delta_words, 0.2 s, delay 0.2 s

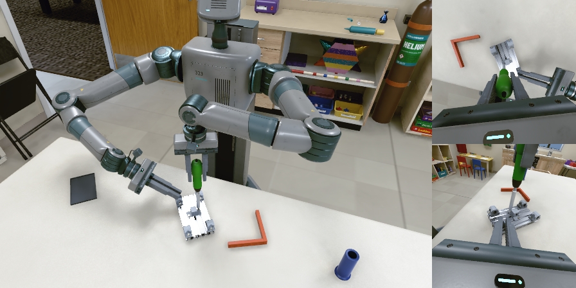R -139 826 733, 86 46 -21, -23 0 -97, 8. L -58 696 693, 0 100 0, -100 0 -9, 36. Base. Camera 889, 0 63 78, 100 -1 0

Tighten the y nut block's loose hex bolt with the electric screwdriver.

R down 4 away 1 tipleft 1 open 1 L down 10 tipaway 0 close 10 B500500500
